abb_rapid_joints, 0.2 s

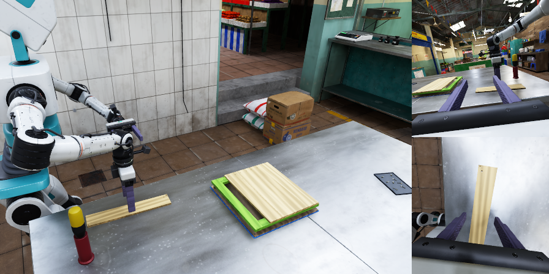R joints 58 94 -81 126 78 -71 39, 292 -410 809, 0 0 -100, -9 -100 0, 83. L joints 50 27 -85 95 -12 22 -117, 389 -165 922, 1 -100 0, -100 -1 -1, 76. Torso joints 342. Base. Camera 89 -1309 1555, 45 76 -47, 87 -50 2
T_ROB_R: MoveAbsJ [58.3,94.4,-81.0,126.2,78.2,-70.6,39.5], vmax, fine, tool0;
T_ROB_R: g_MoveTo 83.5;
T_ROB_L: MoveAbsJ [49.9,26.7,-84.5,94.7,-11.5,22.3,-117.2], vmax, fine, tool0;
T_ROB_L: g_MoveTo 75.6;
Set_torso [341.9];
Set_base [0.0,0.0,0.0];

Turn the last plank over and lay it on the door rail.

T_ROB_R: MoveAbsJ [56.5,93.3,-82.5,125.4,75.5,-68.0,40.1], vmax, fine, tool0;
T_ROB_R: g_MoveTo 70.6;
Set_base [0.3,0.0,0.0];
